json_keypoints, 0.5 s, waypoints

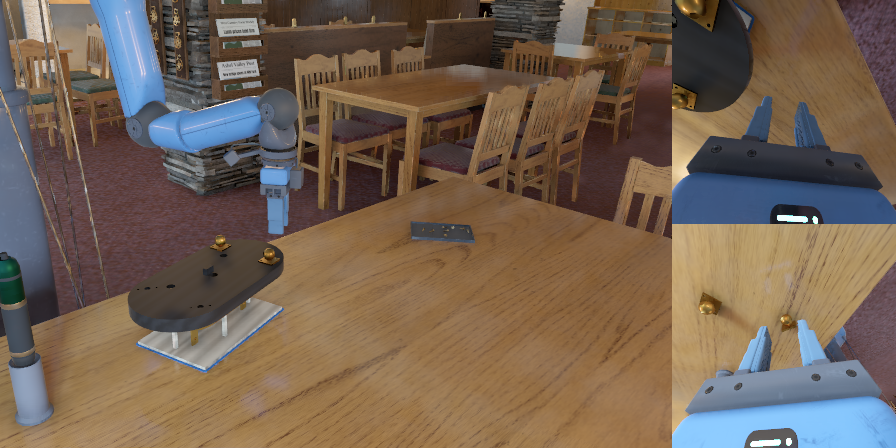R 464 -416 74, -11 12 -99, -85 -52 3, 39. L 444 340 118, 1 -1 -100, -64 77 -1, 34. Base. Camera 1306 -345 573, -66 65 -38, 69 72 3
{"right": {"points": [477.4, -430.5, 192.4, 489.2, -400.3, 73.2, 438.7, -431.0, 75.1]}, "left": {"points": [443.1, 341.0, 237.8, 426.6, 360.6, 117.5, 461.2, 319.2, 118.1]}, "base": [0.0, 0.0, 0.000]}

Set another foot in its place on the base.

{"right": {"points": [478.7, -433.7, 175.8, 485.1, -398.5, 57.6, 443.0, -438.5, 57.7]}, "left": {"points": [442.9, 340.9, 238.0, 426.3, 360.5, 117.7, 461.0, 319.1, 118.3]}, "base": [0.0, 0.3, 0.000]}
